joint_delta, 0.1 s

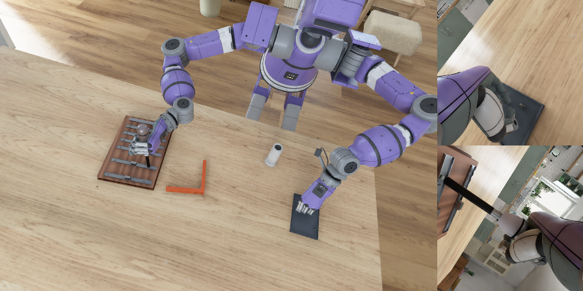R joints 77 66 -49 103 -13 -58 -3, 640 -476 165, 43 -90 -5, 90 43 -5, 0, tips 35 64 102, 20 38 68, 5 37 67, -9 33 62. L joints 138 43 -122 103 69 -41 41, 576 144 19, -5 11 -99, -87 48 10, 1, tips 17 -35 106, 18 -59 108, 6 -43 74, -10 -40 66. Torso joints 295. Base. Camera 1077 -156 902, -59 -5 -81, -26 96 13

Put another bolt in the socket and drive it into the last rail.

R503502505503509499494500t499501499i501508489m500507492r499508492 L500480509441686506245500t500500500i500500499m500500500r500500500 T497 B500500500
